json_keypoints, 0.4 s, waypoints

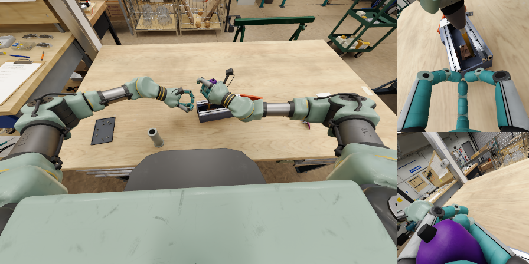R 564 -24 187, 71 71 -1, 30 -30 -90, 12, tips 0 3 136, -13 -8 57, 19 -13 85. L 537 3 69, 10 -81 -58, -98 -17 7, 8, tips 0 12 133, 10 -6 133, -10 -6 132. Base. Camera 93 -3 579, 49 -2 -87, -5 -100 0
{"right": {"points": [479.0, -108.4, 188.1, 559.4, -18.9, 201.7, 568.7, -28.5, 173.2], "thumb": [0.0, 2.9, 135.8], "index": [-13.4, -8.0, 56.8], "middle": [18.8, -12.8, 85.1]}, "left": {"points": [524.9, 99.9, 138.8, 523.4, 0.9, 69.6, 550.5, 5.7, 67.7], "thumb": [0.0, 12.2, 132.8], "index": [10.0, -6.0, 132.8], "middle": [-9.9, -6.0, 132.4]}, "base": [0.0, 0.0, 0.000]}

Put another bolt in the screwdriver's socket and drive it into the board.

{"right": {"points": [480.3, -108.8, 188.1, 562.4, -21.0, 195.7, 568.2, -27.2, 177.6], "thumb": [0.0, 5.7, 134.4], "index": [13.6, 12.5, 19.8], "middle": [-21.0, 0.5, 21.7]}, "left": {"points": [524.9, 99.9, 138.9, 523.5, 0.9, 69.7, 550.3, 5.7, 67.8], "thumb": [0.0, 11.4, 132.9], "index": [10.2, -5.4, 132.6], "middle": [-10.0, -6.1, 132.4]}, "base": [0.1, -0.2, 0.000]}
